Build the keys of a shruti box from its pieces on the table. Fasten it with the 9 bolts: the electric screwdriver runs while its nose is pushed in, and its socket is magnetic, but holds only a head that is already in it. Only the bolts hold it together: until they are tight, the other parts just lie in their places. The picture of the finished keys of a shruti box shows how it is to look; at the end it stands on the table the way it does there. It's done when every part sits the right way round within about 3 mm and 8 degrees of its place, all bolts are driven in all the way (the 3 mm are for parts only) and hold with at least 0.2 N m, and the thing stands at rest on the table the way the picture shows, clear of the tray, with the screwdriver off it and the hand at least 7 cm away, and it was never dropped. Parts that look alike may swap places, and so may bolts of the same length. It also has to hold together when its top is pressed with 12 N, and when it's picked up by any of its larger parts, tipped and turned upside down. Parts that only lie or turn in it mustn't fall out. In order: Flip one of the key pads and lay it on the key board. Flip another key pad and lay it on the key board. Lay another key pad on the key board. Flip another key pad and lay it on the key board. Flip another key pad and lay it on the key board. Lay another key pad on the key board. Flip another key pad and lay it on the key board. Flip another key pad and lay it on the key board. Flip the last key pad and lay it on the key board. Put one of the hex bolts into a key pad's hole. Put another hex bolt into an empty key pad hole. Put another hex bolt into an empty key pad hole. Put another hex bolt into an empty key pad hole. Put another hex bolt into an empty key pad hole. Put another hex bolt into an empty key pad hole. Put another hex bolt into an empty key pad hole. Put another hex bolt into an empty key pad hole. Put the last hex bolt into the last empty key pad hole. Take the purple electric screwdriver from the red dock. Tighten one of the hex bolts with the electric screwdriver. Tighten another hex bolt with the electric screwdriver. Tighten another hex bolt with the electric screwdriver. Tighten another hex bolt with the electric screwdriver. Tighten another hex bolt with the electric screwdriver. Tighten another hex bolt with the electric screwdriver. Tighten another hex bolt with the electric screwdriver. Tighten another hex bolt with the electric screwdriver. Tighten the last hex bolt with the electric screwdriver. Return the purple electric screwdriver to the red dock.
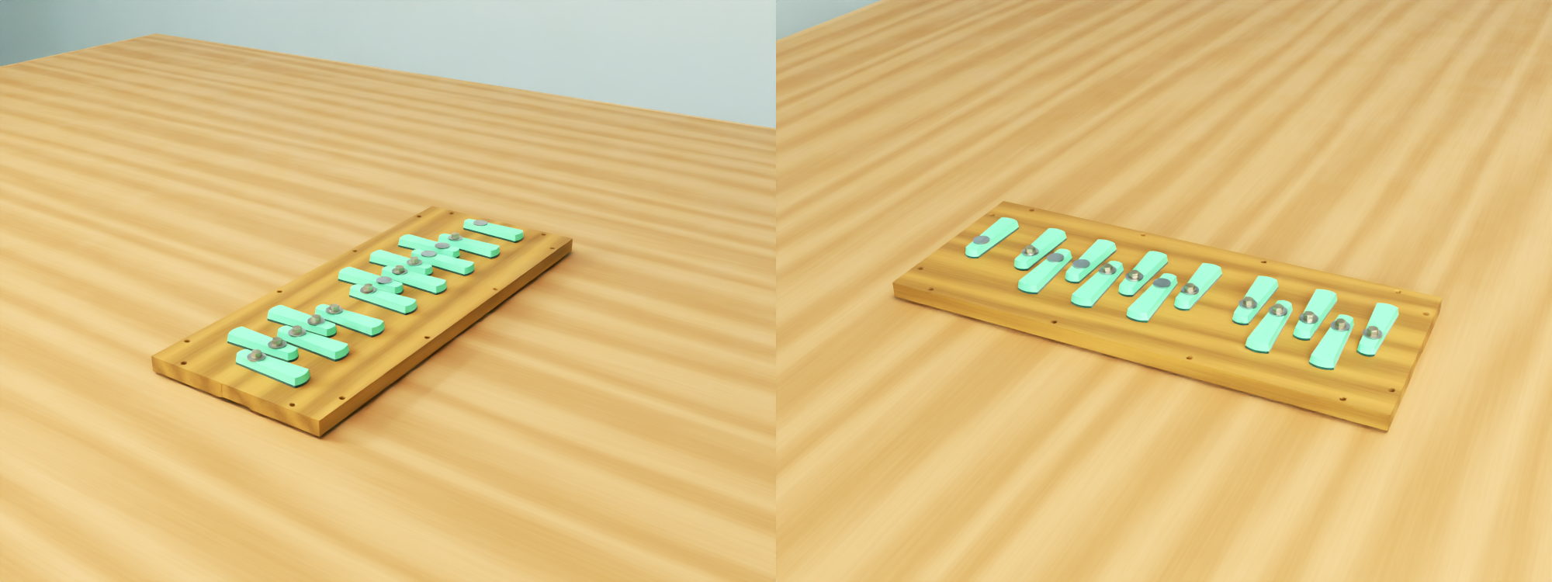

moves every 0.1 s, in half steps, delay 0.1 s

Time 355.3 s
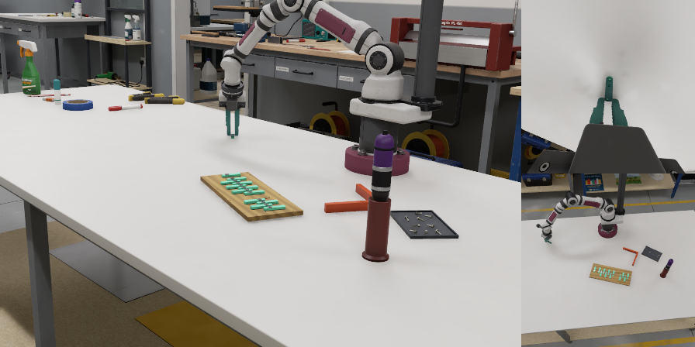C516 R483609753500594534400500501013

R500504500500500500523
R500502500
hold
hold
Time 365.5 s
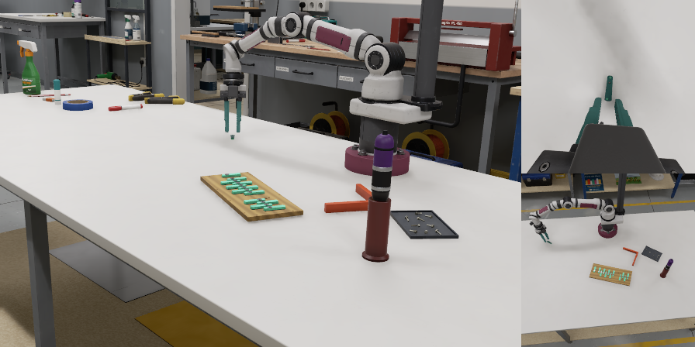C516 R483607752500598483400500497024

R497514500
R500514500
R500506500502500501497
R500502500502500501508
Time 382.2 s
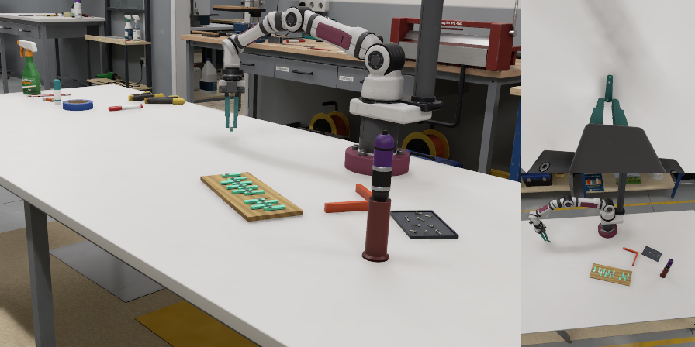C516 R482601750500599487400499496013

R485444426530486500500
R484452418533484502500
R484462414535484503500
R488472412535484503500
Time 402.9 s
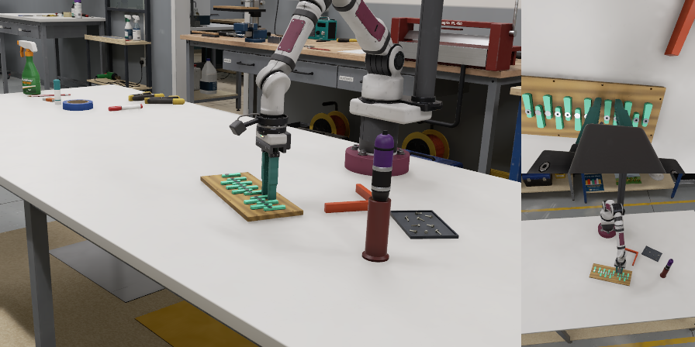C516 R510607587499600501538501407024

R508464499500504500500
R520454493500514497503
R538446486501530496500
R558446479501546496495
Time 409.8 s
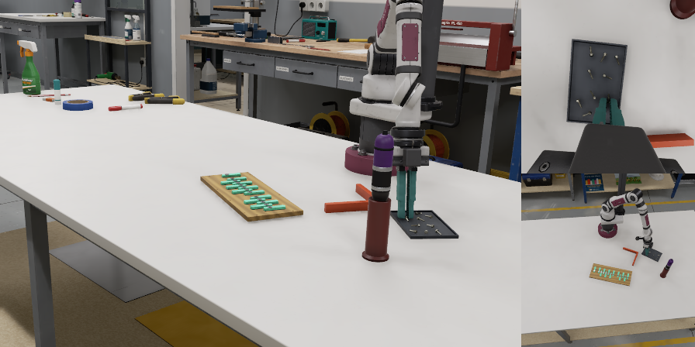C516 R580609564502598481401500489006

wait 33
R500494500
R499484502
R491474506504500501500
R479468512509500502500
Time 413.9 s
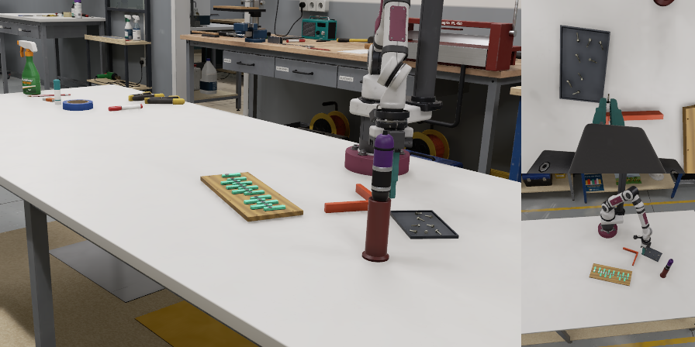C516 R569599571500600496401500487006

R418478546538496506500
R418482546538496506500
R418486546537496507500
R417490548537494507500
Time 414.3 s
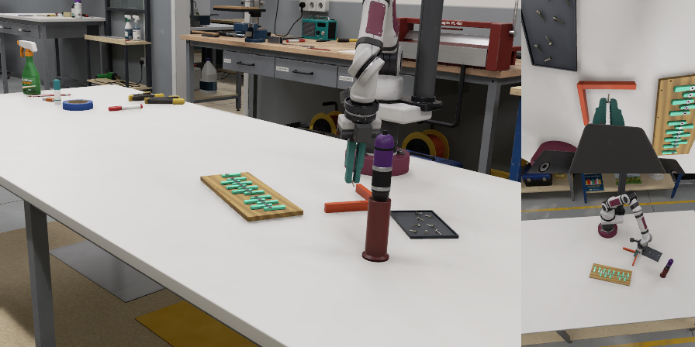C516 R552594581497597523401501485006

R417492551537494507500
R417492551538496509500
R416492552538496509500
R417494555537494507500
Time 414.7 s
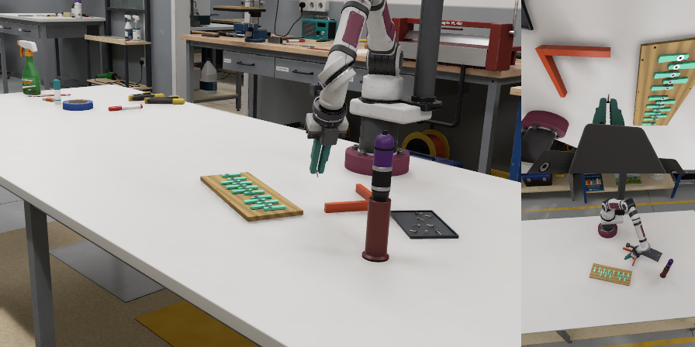C516 R533592592491587549402500482006

R418498554536494509500
R419502552537494510500
R419504552537494510500
R417502551537494510500
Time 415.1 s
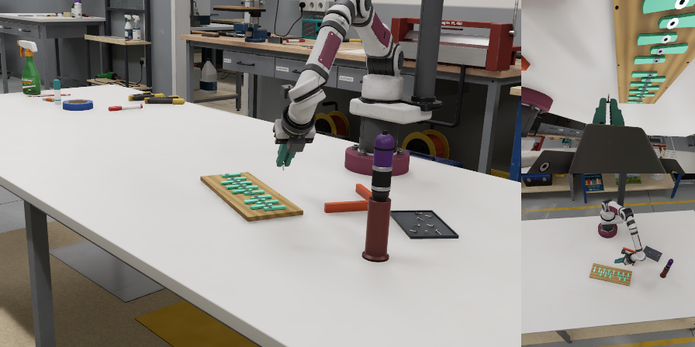C516 R517591602486573567402500479006

R417506551536494509500
R419512549536494509500
R425520544534494508500
R434528538531494508500
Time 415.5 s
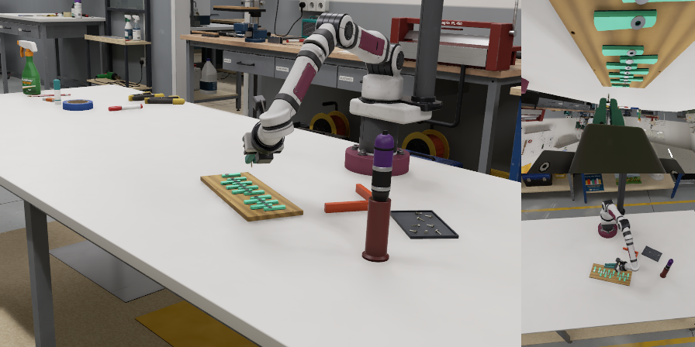C516 R499593613480552583403500476006

R455530527521494508500
R478526513509496504500
R488518506504496501500
R493510502
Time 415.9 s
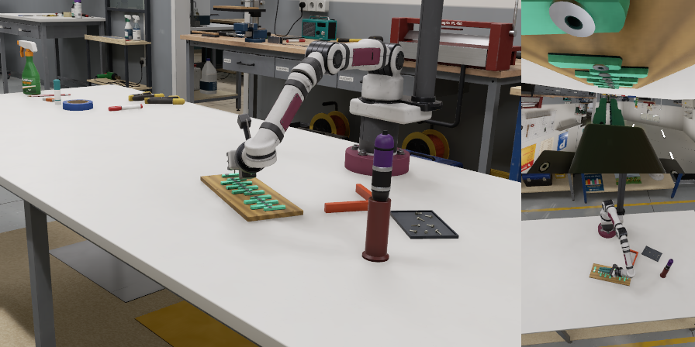C516 R489599618476537590403500474006

R496504502502498501500
R497504500
hold
R498502499
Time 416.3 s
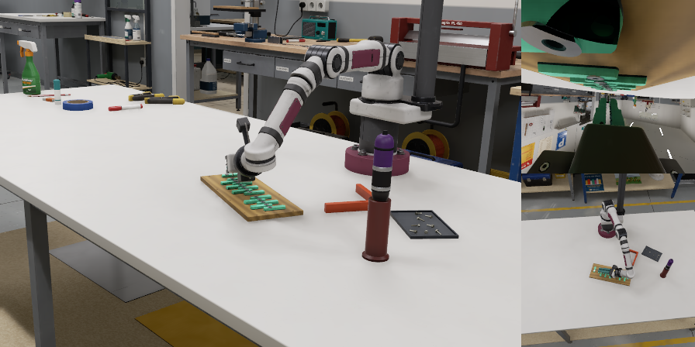C516 R488600619475536590404500473006

R498502499
hold
hold
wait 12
R499504502
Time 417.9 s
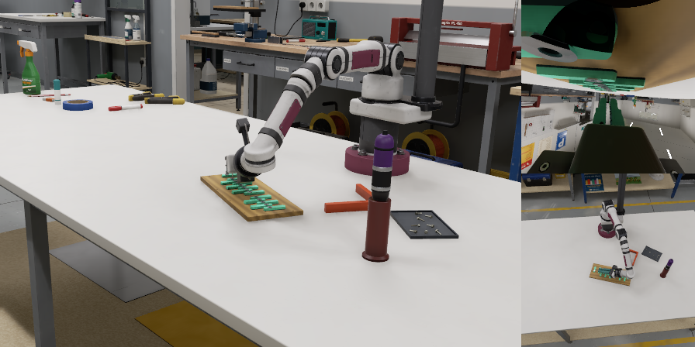C516 R488600619474536590404500473006

R499506502
R500504500
R500502500
R500504500
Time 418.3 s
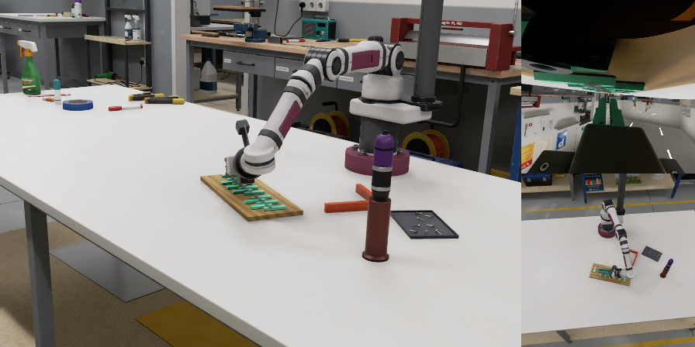C516 R488601619474536590404500473006

R500504500
R500504500
R502504501
R502504501
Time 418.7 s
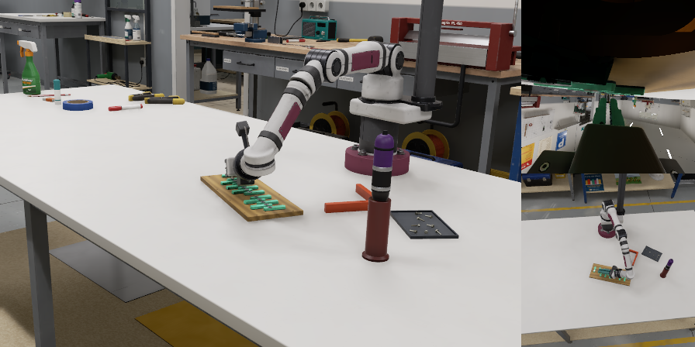C516 R488602619474536590404500473006

R500504500
R500504500
R500506500
R500506500
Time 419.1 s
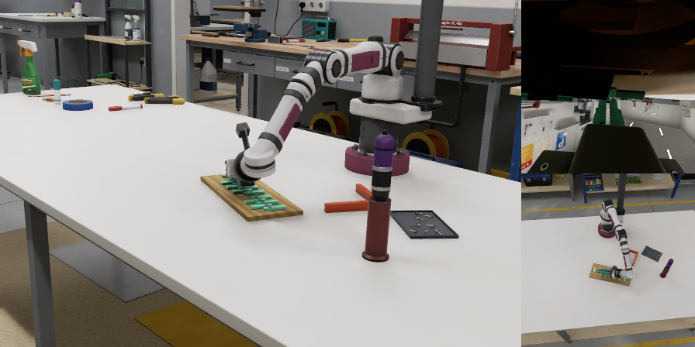C516 R488603619474536590404500473006

R500504500500500500508
hold
hold
hold
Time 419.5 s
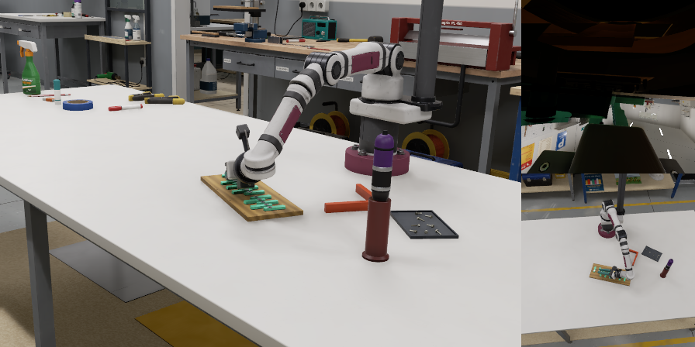C516 R488603619474536590404500473014

hold
hold
hold
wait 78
R500496500
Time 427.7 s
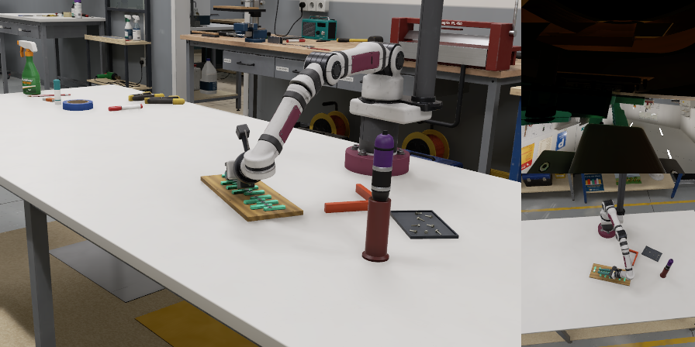C516 R488603619474536590404500473014

R500488500
R506478495498500499500
R518470486494498498500
R538468476485494496497
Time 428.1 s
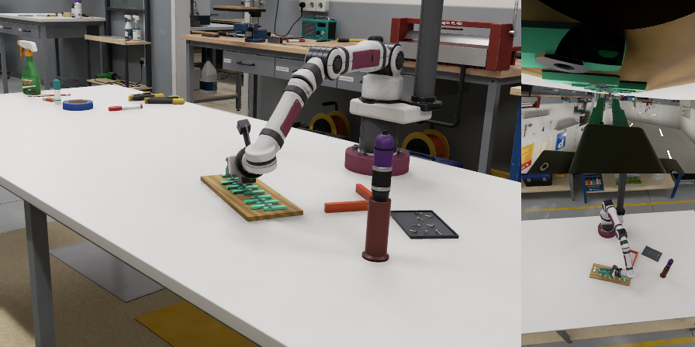C516 R489600618474537589404500472014

R562474464476492492507
R579478454470492490500
R584482448467490488500
R583486445465490487500
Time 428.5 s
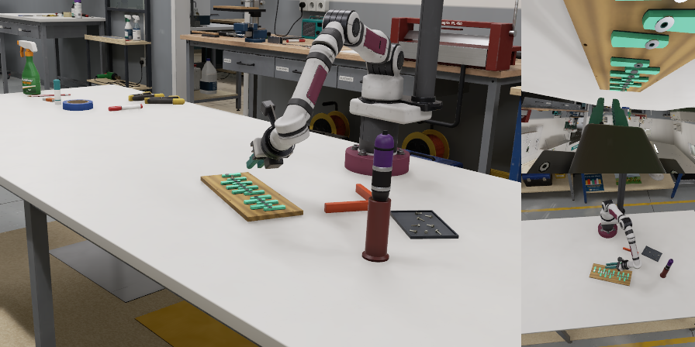C516 R503594610470554578406499465014

R586490444466490485500
R587494447468490483500
R587496450468490483500
R589496451466490482500
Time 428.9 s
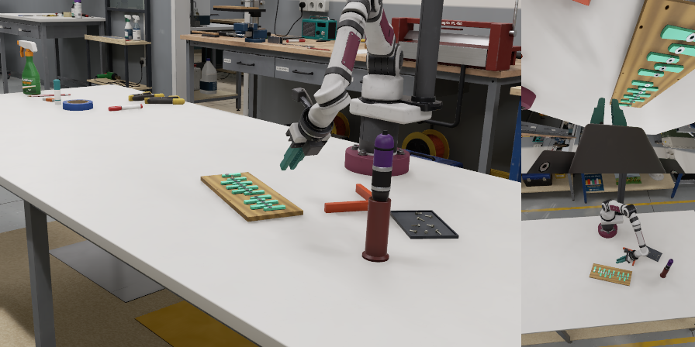C516 R522593598470575560410499456011

R587496453466490482500
R587500453467490481500
R590506450468488479500
R591508448468488479500
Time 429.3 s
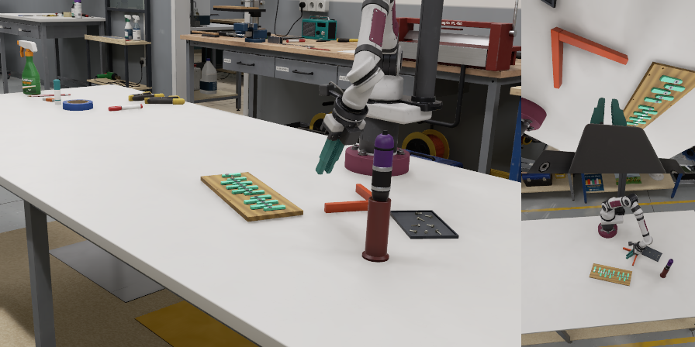C516 R542592588477590537414499448011

R591506448467488478500
R589506447468488476500
R588510446468488476500
R587516447470488477500
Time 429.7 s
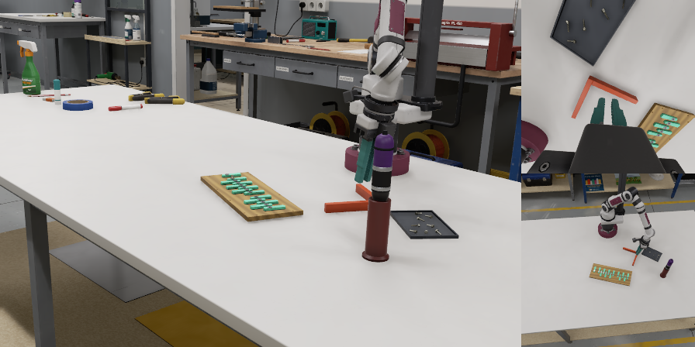C516 R561594577489598513420499441011

R588520446471488476500
R583526449472488474500
R574534458475490477500
R555538469480492483500
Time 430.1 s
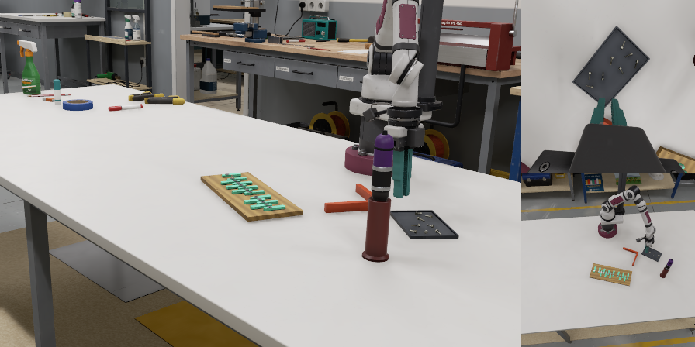C516 R580599567505600493425499434011

R535538483487496490500
R519528492494498495500
R507514498
hold
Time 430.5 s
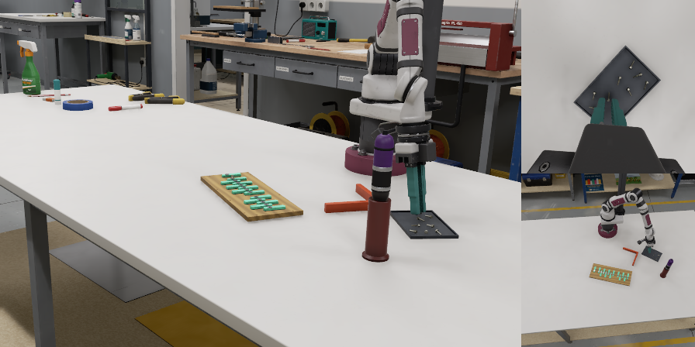C516 R587606564512598486427499432011

hold
hold
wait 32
R500502500
R498508499
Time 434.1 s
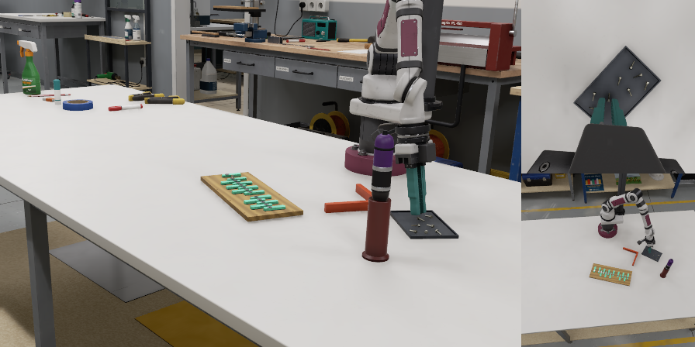C516 R587606564512598486427499432011

R498512499
R497510500
R497506500
R500504500
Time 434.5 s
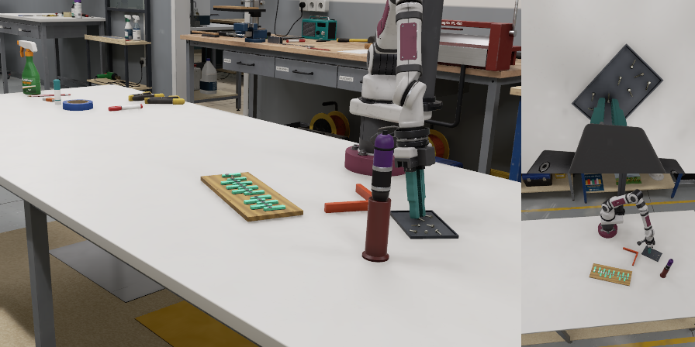C516 R586608564512598486427499432011

R500504500
hold
hold
R501500498500500500496
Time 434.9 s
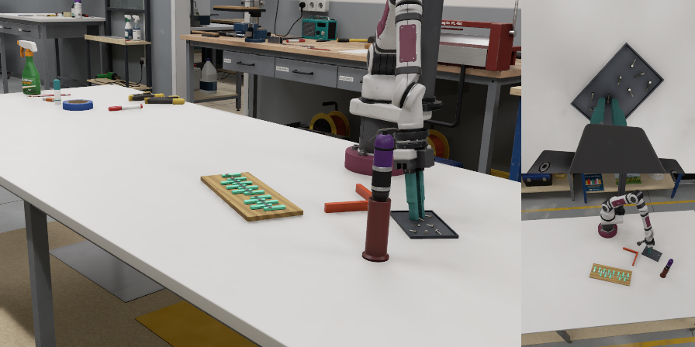C516 R586609564512598486427499432011

hold
hold
R500502500500500500497
hold
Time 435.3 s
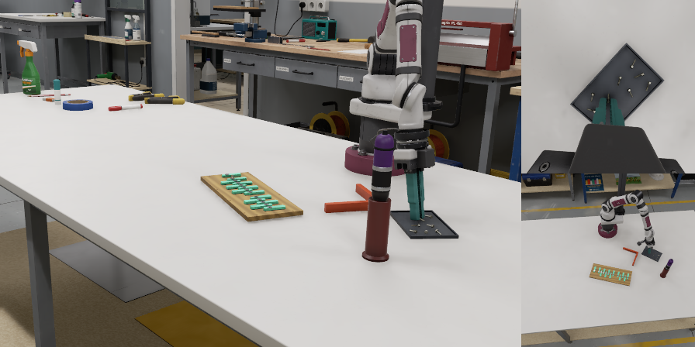C516 R586609564512598486427499432006

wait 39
R500500500
R500492500
R497482500
R489474504503502502500
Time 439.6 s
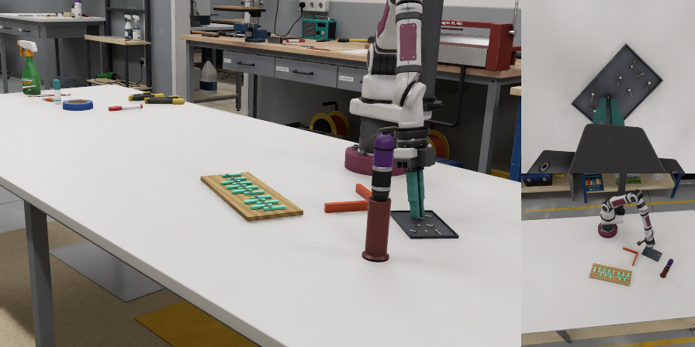C516 R586608564512598486427499432006

R476466509508502506500
R456464519516504512500
R436466529523508520500
R425472534528510523500
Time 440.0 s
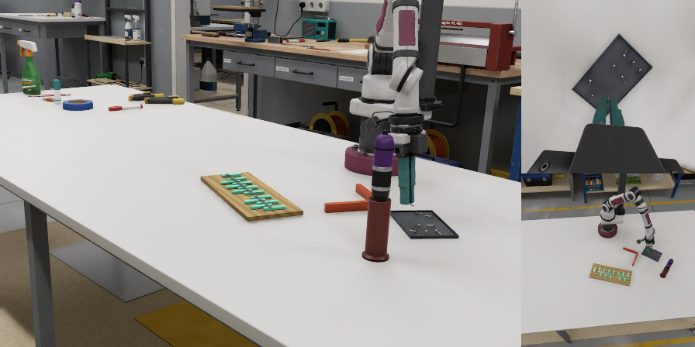C516 R579601567505600494425500434006

R419476535529510524500
R418480536529508524500
R419482535529508524500
R419486535530510523500
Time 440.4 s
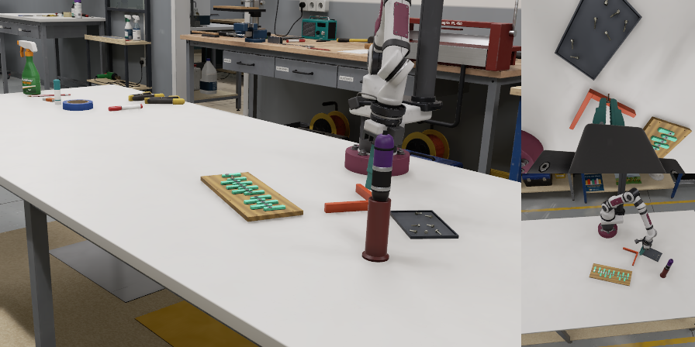C516 R561595574489598514421500439006

R419488535532510524500
R419490535533508522500
R419492535532508521500
R419494535532508521500
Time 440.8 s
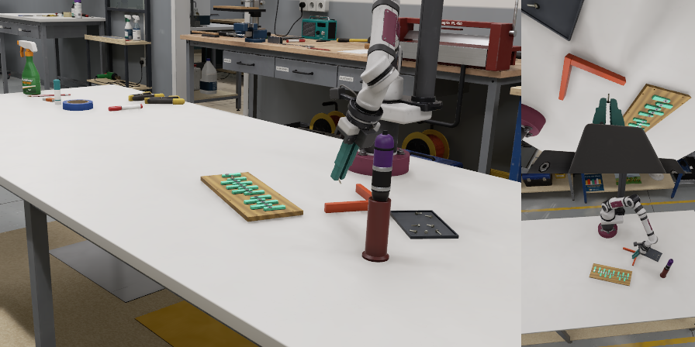C516 R544593581476589537417500445006

R419496535532508521500
R420496538532508521500
R419494539533508519500
R420498538534508518500
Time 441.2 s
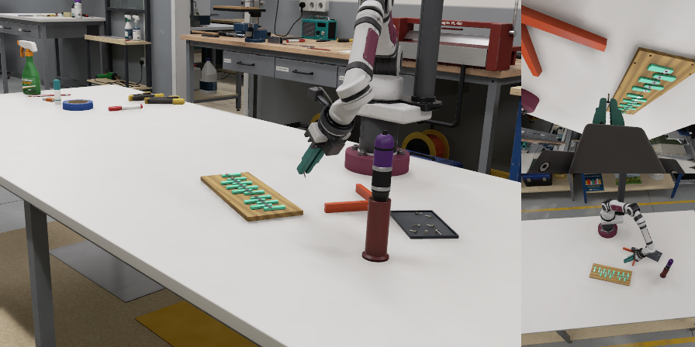C516 R526591589467574558413500451006

R421504536532508517500
R423508533532506517500
R425512531532506517500
R430520530531506515500
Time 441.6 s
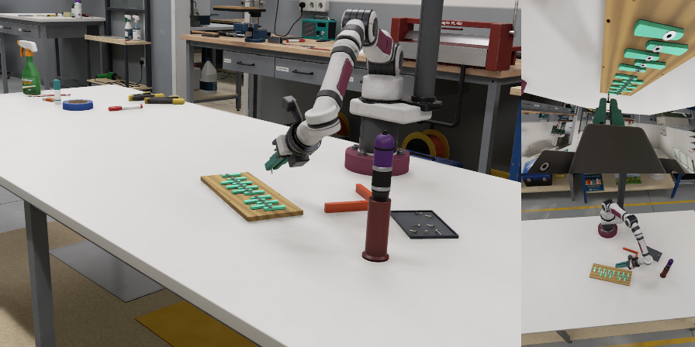C516 R508592596464553576410501457006

R437528528528506513500
R456532519518502509500
R477528510509500504500
R488518503
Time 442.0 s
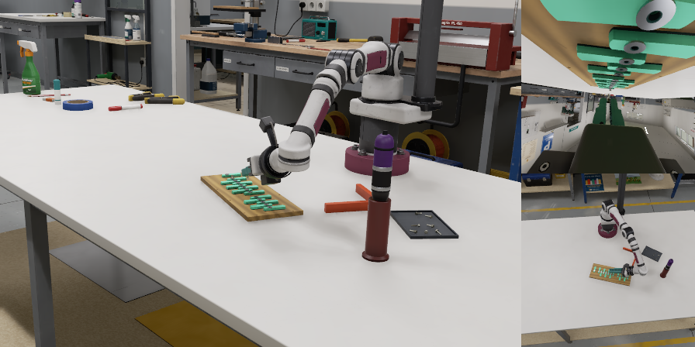C516 R497597601464537585408500461006

R493512500
R497508500
R498506503502500501500
R498504503
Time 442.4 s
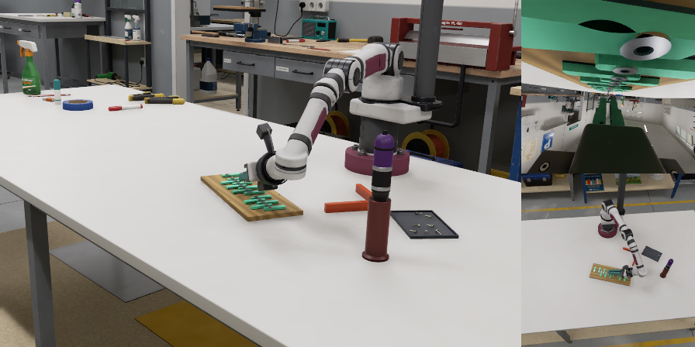C516 R496600601463536586408500461006

R499504502
R499502502
hold
hold
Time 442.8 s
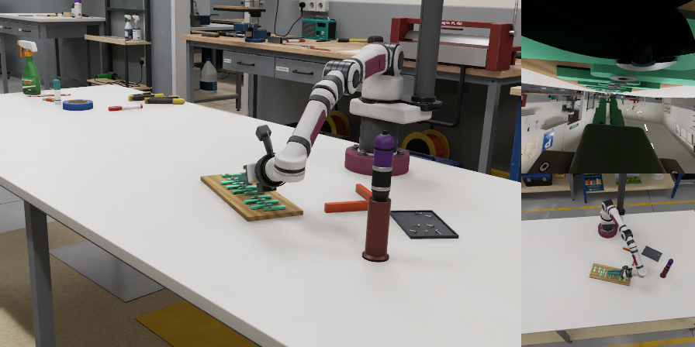C516 R495600602463536586408500461006

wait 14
R498504499
R500506497
R498504499
hold
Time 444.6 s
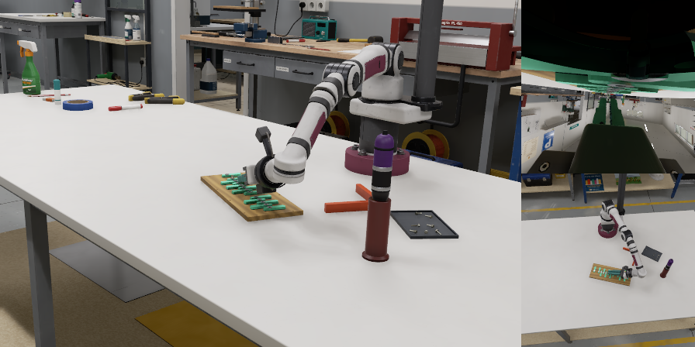C516 R495601602464536586408500461006

R500504500
R500506500
R500504500
R500502500
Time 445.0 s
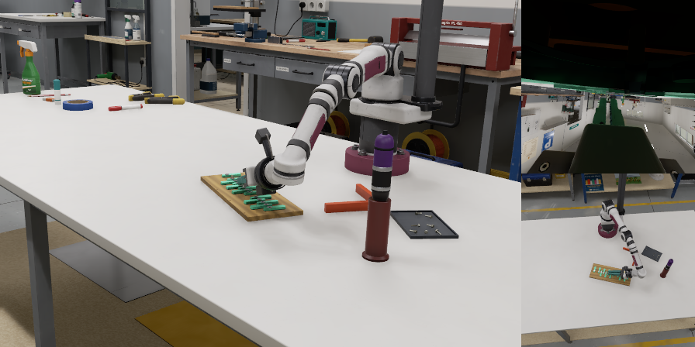C516 R495602602463536586408500461006

R500502500
hold
R500502500
R500504500
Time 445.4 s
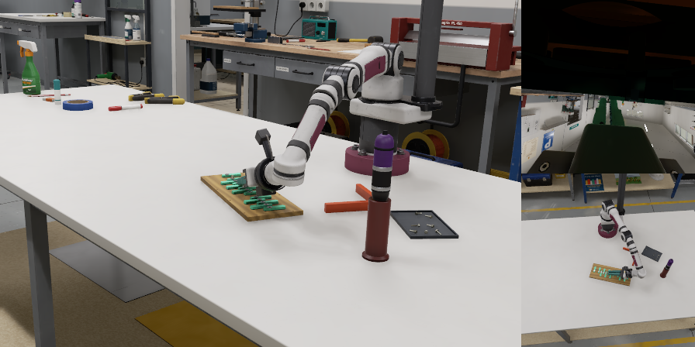C516 R495602602463536586408500461006

R500506500
R500504500500500500508
hold
hold
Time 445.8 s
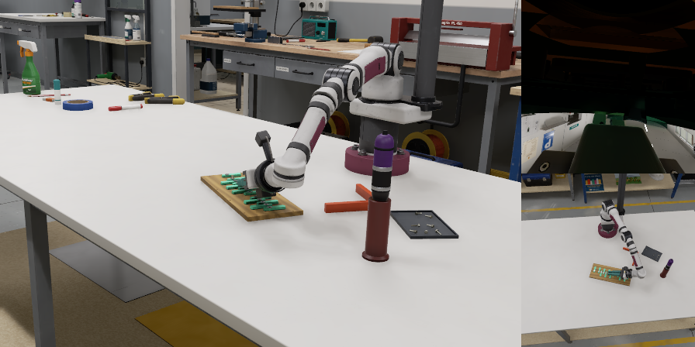C516 R495603602463536586408500461006

hold
hold
hold
hold
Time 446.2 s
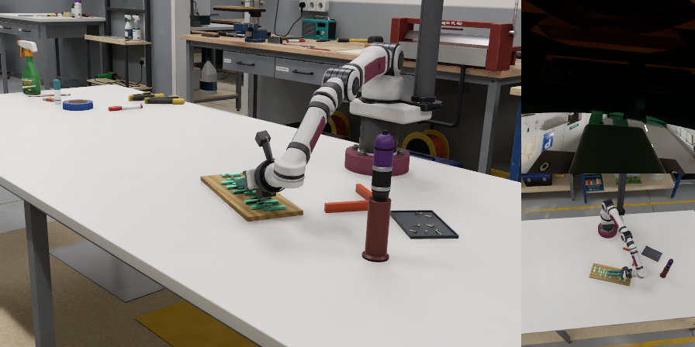C516 R495603602463536586408500461014

hold
hold
hold
hold
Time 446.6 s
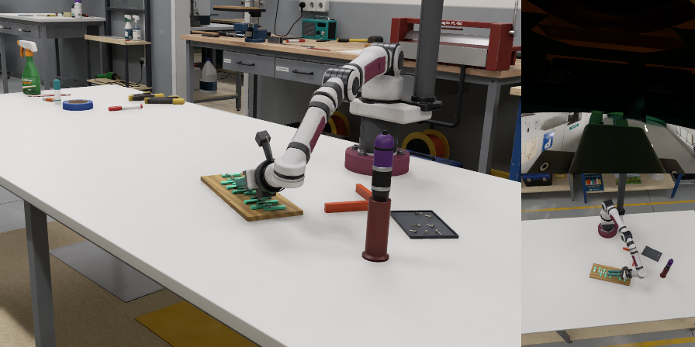C516 R495603602463536586408500461014

hold
hold
hold
hold
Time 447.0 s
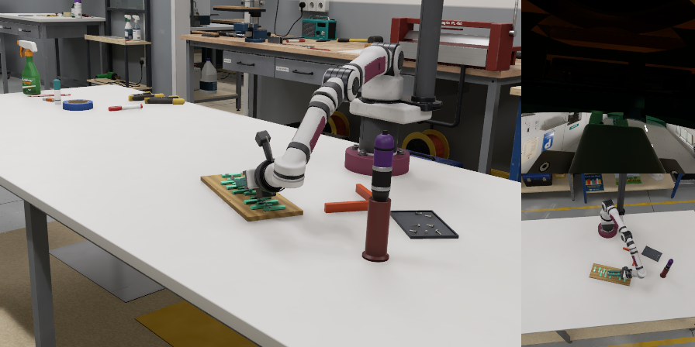C516 R495603602463536586408500461014

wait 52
R497492500
R498482499499500502500
R508470493492504507500
R519462484486508515497
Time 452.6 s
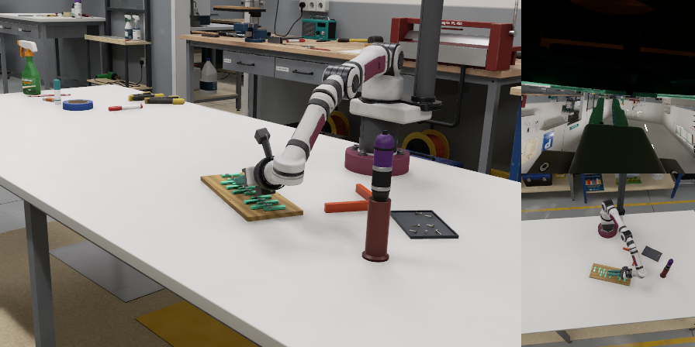C516 R495601602463536586408499461014

R533462475475514527507
R545466469465518537500
R551472465463522540500
R553478465462526541500
